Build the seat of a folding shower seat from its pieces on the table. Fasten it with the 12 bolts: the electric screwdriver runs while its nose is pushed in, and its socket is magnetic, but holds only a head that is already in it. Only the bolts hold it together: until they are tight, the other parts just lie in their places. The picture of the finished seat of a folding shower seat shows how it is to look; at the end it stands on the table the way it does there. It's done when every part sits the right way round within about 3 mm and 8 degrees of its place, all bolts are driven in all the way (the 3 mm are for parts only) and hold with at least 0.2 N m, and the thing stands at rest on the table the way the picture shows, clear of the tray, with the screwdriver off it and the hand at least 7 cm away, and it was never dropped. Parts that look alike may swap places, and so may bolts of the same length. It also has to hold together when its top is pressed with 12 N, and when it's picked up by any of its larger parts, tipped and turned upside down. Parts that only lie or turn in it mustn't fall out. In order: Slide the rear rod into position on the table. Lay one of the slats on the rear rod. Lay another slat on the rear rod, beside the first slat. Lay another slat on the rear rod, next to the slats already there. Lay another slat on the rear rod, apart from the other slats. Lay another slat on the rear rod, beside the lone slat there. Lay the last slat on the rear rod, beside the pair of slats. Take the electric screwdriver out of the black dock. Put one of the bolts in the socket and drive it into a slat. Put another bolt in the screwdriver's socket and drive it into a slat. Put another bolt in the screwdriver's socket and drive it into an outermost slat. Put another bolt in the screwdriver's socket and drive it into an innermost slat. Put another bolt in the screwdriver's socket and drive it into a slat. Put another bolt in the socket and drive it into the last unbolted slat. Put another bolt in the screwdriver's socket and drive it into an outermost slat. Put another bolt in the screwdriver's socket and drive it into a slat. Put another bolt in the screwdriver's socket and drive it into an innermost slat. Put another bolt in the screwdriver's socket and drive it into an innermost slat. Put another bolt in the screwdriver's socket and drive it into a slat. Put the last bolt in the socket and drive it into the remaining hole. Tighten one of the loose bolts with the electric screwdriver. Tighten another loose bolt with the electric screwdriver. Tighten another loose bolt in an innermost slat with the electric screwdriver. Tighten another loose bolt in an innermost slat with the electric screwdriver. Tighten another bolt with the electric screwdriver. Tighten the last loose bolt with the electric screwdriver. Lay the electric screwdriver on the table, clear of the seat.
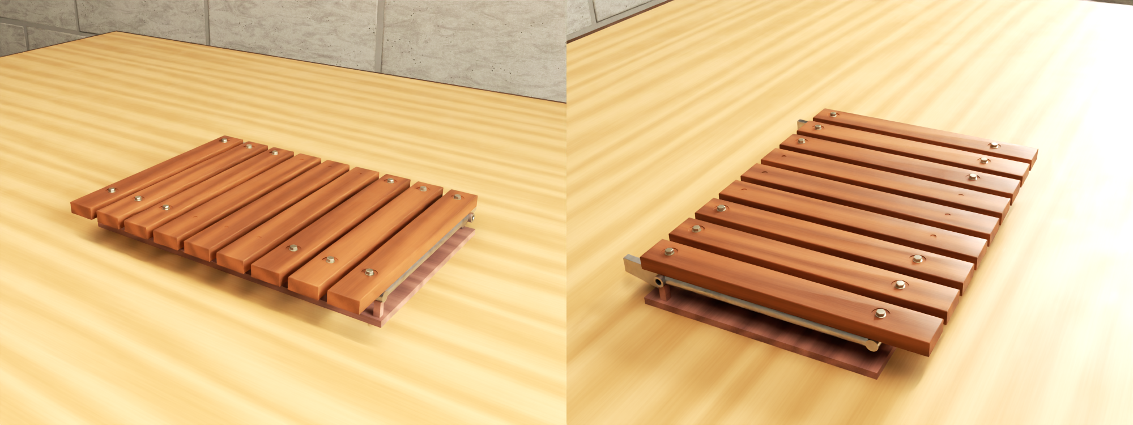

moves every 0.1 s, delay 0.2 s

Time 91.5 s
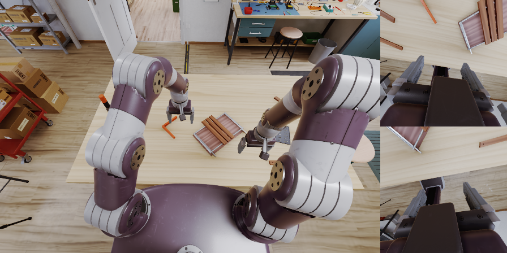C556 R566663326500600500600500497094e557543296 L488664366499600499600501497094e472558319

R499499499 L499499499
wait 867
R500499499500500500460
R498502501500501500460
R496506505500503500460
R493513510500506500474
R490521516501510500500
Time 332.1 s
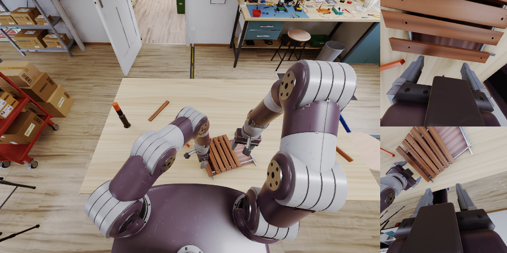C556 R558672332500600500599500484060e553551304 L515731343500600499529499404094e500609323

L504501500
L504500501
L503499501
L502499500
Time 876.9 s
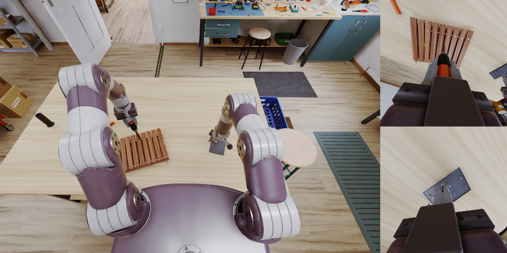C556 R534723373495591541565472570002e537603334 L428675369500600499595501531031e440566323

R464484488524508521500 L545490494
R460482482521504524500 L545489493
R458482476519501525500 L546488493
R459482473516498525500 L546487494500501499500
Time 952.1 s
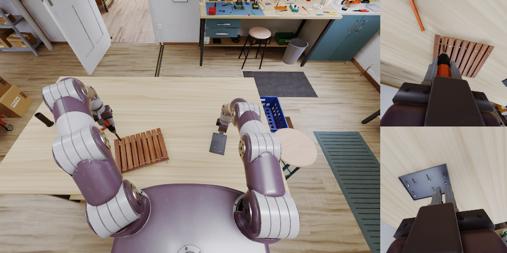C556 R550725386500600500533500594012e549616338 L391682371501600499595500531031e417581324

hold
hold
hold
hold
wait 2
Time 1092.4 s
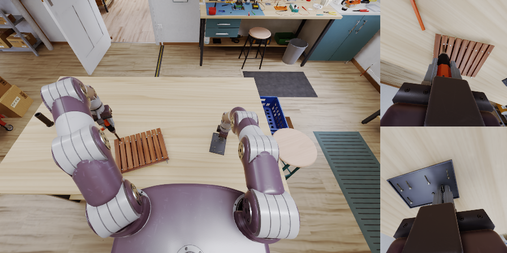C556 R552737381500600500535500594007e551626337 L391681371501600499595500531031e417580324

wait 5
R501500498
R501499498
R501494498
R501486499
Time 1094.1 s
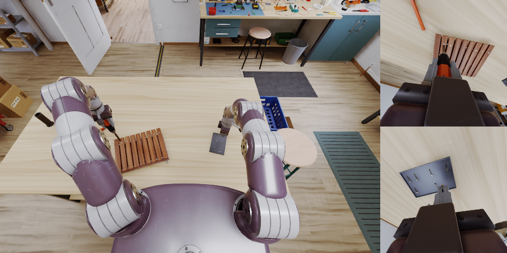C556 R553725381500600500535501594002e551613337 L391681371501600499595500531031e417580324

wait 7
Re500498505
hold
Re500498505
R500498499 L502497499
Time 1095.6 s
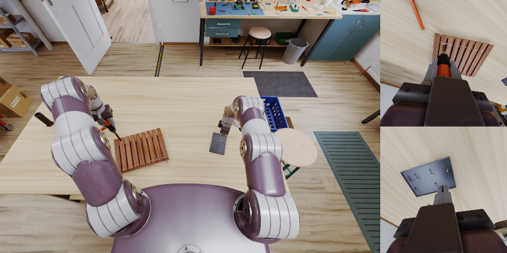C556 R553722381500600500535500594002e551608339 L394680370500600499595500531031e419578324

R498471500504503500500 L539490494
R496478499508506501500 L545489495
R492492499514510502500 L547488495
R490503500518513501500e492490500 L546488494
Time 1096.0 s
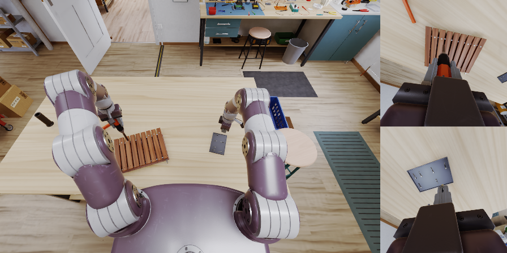C556 R552711382500600505538495592002e551599338 L407678369500600499595500531031e425573323

R490506500517511502500 L537490496e520489499
R487506500514508504500 L526493498
R487507499512507505500e493509494 L521495497
R488505499512507504500 L520493499e511496500
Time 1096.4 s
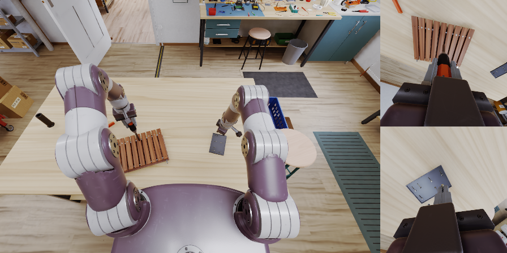C556 R546714382500595531554474580002e547594337 L425674367500600498595501531031e437566322

R486506497515508506500 L526492497
R479505497521511510500 L537489497
R471505492525512515500 L546489494
R467499488526510518500 L548486494
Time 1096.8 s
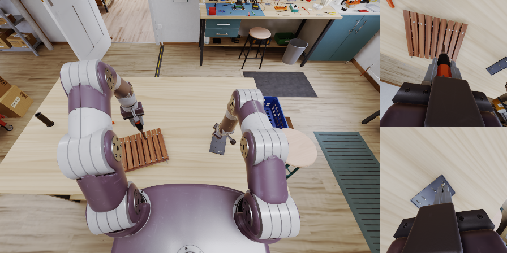C556 R539716382497585553568463563002e542599336 L438671367500600499595501531031e445562320

R462495483525506521500 L548487494
R457491478523503523500 L547488495
R456489474521500524500 L546488496500502499500
R459488471518497524500 L544490495500507499500
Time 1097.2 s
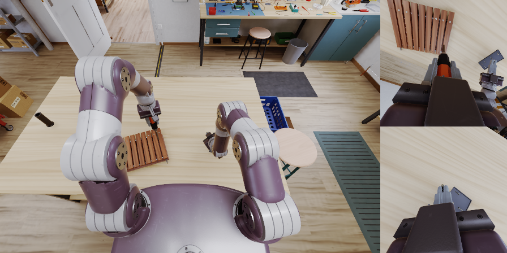C556 R522714375483557581585467541002e531613332 L459666365499600499595501531031e456558317

R461489469515494523500 L541491495500513499500
R462491468513492521500 L538492496500519499500
R465492470511492519500 L535493497500525500500
R470494477508492516500 L532494497500530500500
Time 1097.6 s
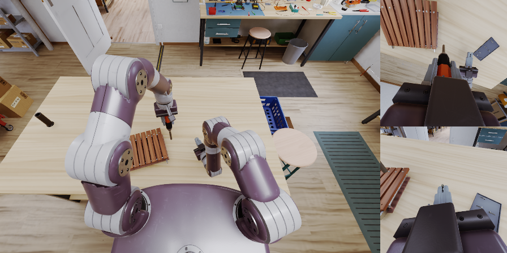C556 R507710364466531589590485540002e523623327 L475663363499600499599501517031e463557315

R475497487505494511500 L529495497500531499500
R481499498503496506500 L525496498500527499500
R487500504501497503500 L519497498500521500500
R492500505 L513497498500515500500
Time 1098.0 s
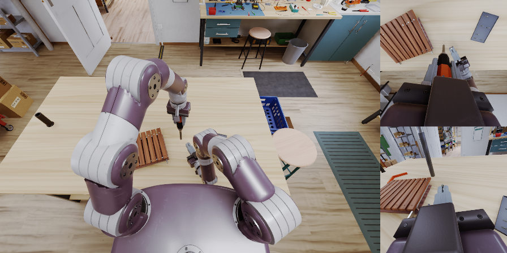C556 R494708357452512587588499548002e514634320 L490661363499600499595500469031e472558314

R496500504500500500500 L508497499500509500500
hold
hold
R500499499
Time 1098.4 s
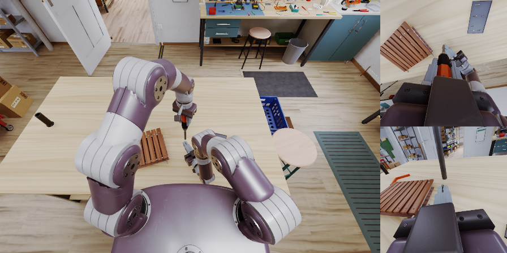C556 R491708359451512587587500549002e514634319 L493661362499600498589500455031e474558314

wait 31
L500499497
L499500496
L499501496
L499502496
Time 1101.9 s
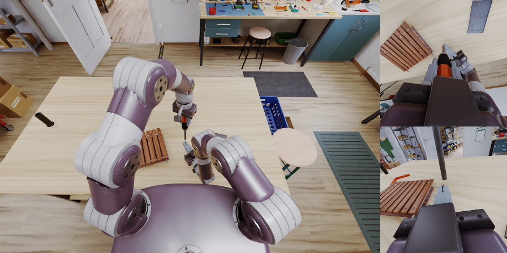C556 R491708359451512587587500549002e514634319 L493662362499600498589500455031e474558314

L499502496
L498501496
L499501497
L500501498
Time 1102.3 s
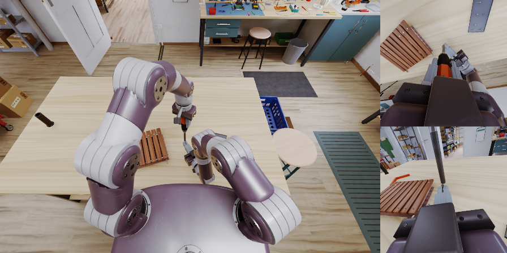C556 R491708359451512587587500549002e514634319 L492663360499600498589500455031e474558314

L500501499
L500501499
L500501499
L500498499
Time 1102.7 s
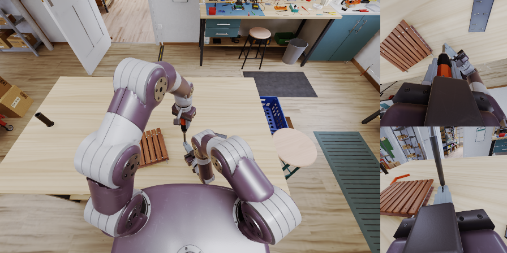C556 R491708359451512587587500549002e514634319 L492664360499600498589500455031e474559314

hold
L500498498
hold
hold
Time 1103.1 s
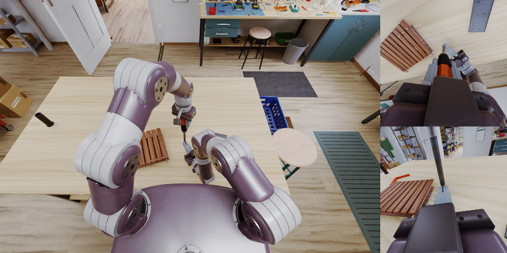C556 R491708359451512587587500549002e514634319 L492664360499600498589500455031e474558314

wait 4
L499499498
hold
L499499498
L500498498
L501498498
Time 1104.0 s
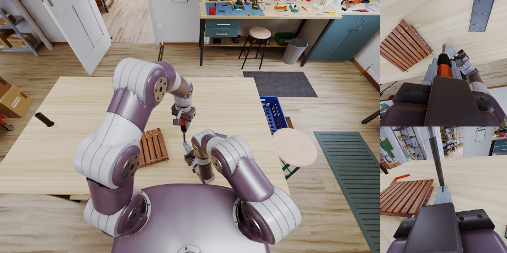C556 R491708359451512587587500549002e514634320 L492664360499600498589500455031e473558314

L502499499
hold
L501498500
L500498500
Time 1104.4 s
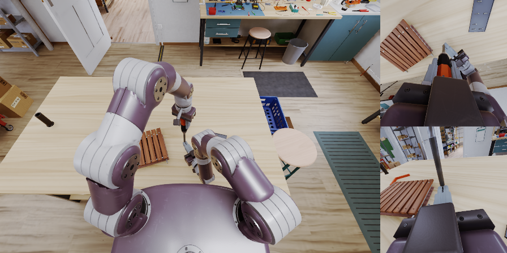C556 R491708359451512587587500549002e514634320 L492664360499600499589500455031e474558314

L500498500
L499498500
L499498500501501499500
L500499499501507500500
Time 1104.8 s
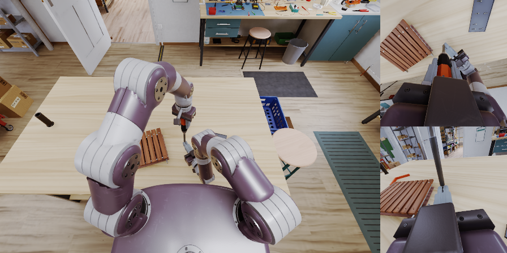C556 R491708359451512587587500549002e514634319 L492664360499600498589500455031e474559314

L501499499501514500500
L501498498501527500500
L501498498501540500500
L501499498501546500500
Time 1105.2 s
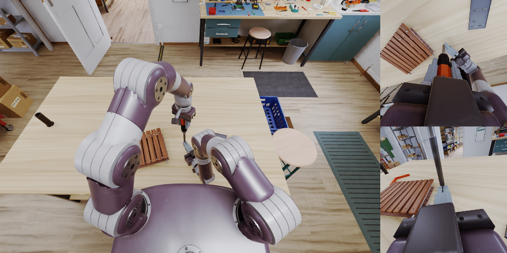C556 R491708360451512587587500549002e514634319 L492664360499600498580500440031e474559314

L500499498501547500500
L500498498501547500500
L500499499500542500500
L500499499500509500500
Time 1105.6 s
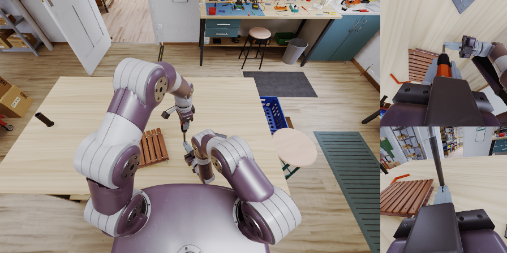C556 R491708359451512587587500549001e514634319 L492664360499600499522499403031e474558314

L500499499501469500500
L501499499501451500500
L501499500500448500500
L500499500500448500500
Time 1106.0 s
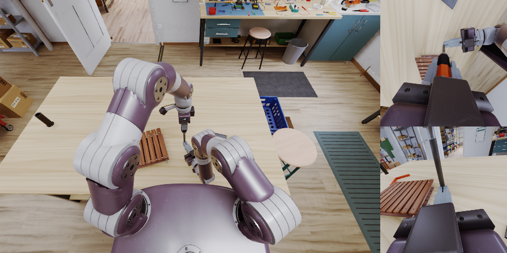C556 R491708359451512587587500549002e514634319 L492665360499600499530499405031e474558314

L500499500500450499500
L500499499501468499500
L500498499501489500500
L500498499500498500500
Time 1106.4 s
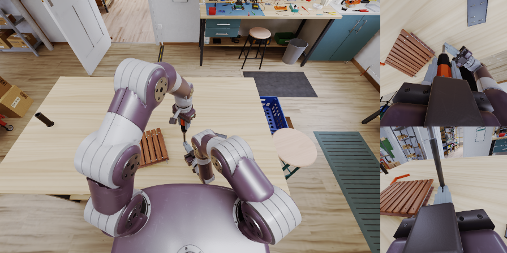C556 R491708359451512587587500549002e514634319 L492665360499600498587500450031e474559314

hold
hold
hold
hold
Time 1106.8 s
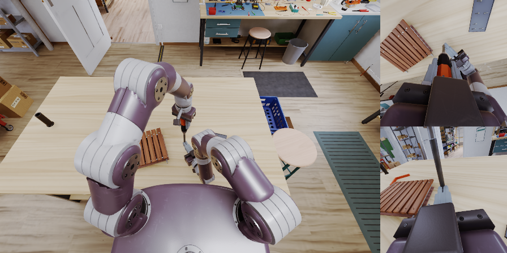C556 R491708359451512587587500549001e514634319 L492665360499600498589500454031e474559314

hold
hold
L500497499
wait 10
R500500499500500500519
hold
hold
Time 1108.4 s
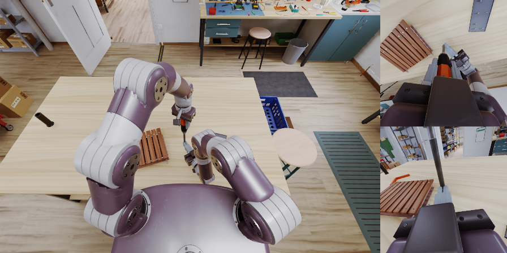C556 R491708359451512587587500549003e514634319 L492665360499600498589500454031e474559314

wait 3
R501499498
R502498495
R505498492 L500497499
R510499491499501498500 L499496499
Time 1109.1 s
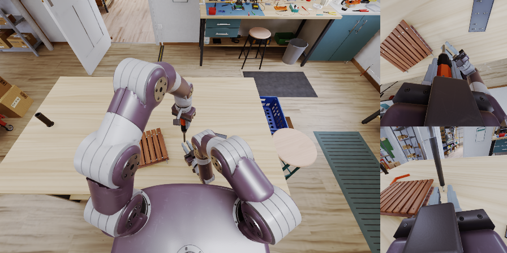C556 R492708359451512587587500549020e514634319 L492665360499600498589500454031e474559314

R515500495498502496492 L495495499500499500500
R520503502497504494500 L488495499500497500500
R524507511496506491500 L481497500500495500500
R528509521493507488500 L472499500500493500500
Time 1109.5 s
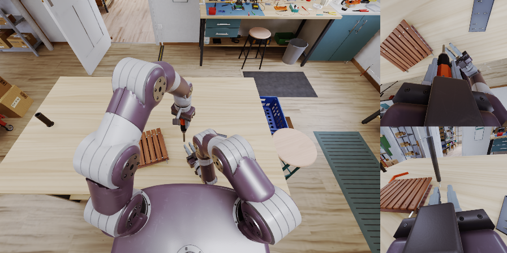C556 R497708357454516587588497547012e517632321 L490663360499600498589500455031e472558314

R531511528490508485500 L463501501500492500500
R533512530489507483500 L457504503500490500500
R535512530487506482500 L454506503500489501500
R538513529484504481500 L453507503500489501500
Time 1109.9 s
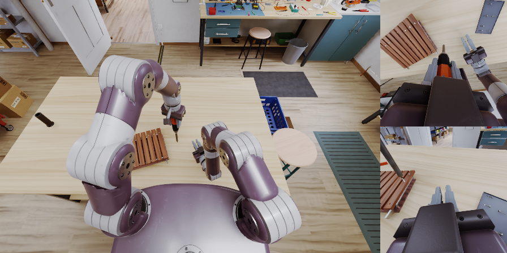C556 R508713365466531589591486540012e523627326 L479664361500600498593499464031e466557314

R540514527481502480500 L454507503500489501500
R538513525479500480500 L455505503501490501500
R534510523477497481500 L455504503501490501500
R530506519475494483500 L455505502500489501500
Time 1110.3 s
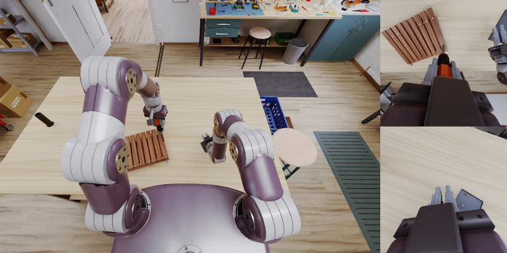C556 R527720380486562577585468541012e537614334 L456668363500600498598499482031e453559317

R528502515473491485500 L455505502500489500500
R526497511472489487500 L455504504500490500500
R525492508473488490500e513491510 L455504504500490501500
R521489505474487493500 L454504503501490501500
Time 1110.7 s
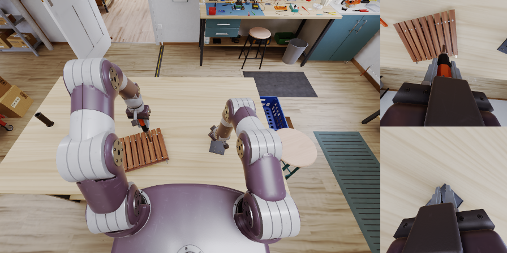C556 R540723388497588547571469563012e544606337 L436671364501600498600499498031e442562319

R516491503476487496500 L454505503501491501500
R511496502480489498500 L454505502500492501500
R507502501486492499500 L453504502500492501500
R503509499492495499500 L454505501500492501500
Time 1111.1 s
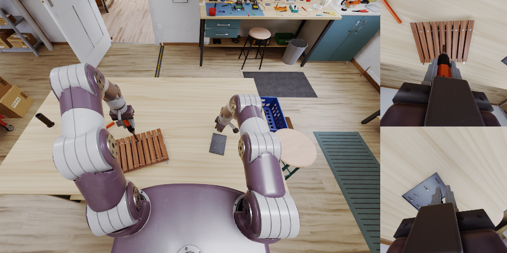C556 R549720390500599511554491583012e549610340 L416675366501600498599499512031e430568321

R501513499497497500500 L455506502501492501500
R500511499 L457507502501493501500
R500507499500500500500 L462507502501494501500
R500503499 L469507502500495501500
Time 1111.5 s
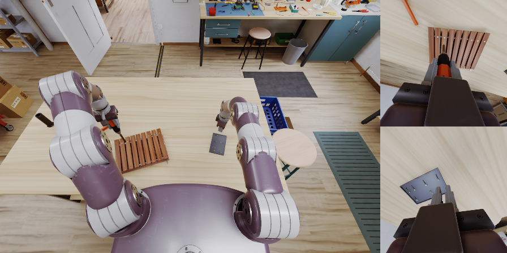C556 R550724391500600500548501588012e549619340 L398678367501600498597499523031e422574322

L477506502500497501500
L487505501501498501500
L495503500
L499500499
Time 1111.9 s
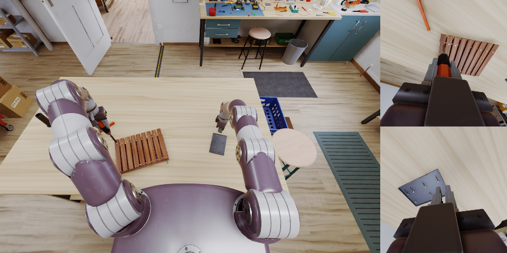C556 R550726391500600499548501588012e549621339 L383683369501600498595500530031e413583322

L501498499500500500500
L501497499
hold
hold
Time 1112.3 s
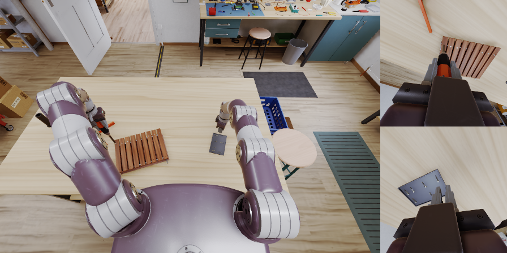C556 R550726391500600499548501588012e549621339 L382683369501600499595500531031e413584323

hold
hold
hold
hold
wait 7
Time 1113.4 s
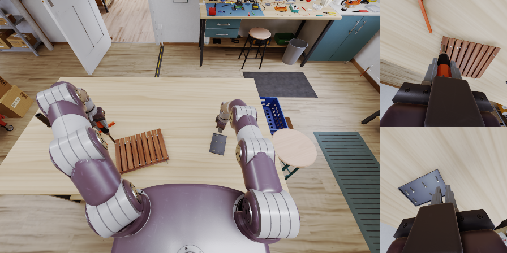C556 R550726391500600499548501588012e549621339 L382683369501600499595500531031e413584323

hold
hold
hold
hold
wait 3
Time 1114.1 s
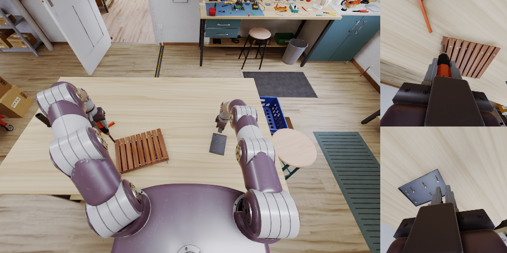C556 R550726391500600499548501588012e549621339 L382683369501600499595500531031e413584323

hold
hold
hold
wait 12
L502498498
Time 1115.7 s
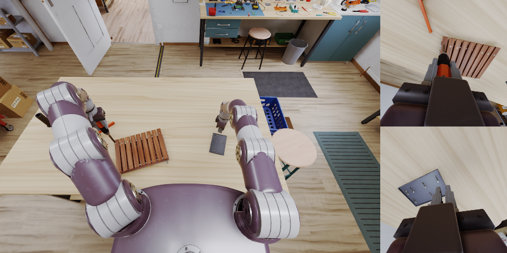C556 R550726391500600499548501588012e549621339 L382683369501600499595500531031e413584323

L502499498
L503500497
L504501497
L504500498
L503500498
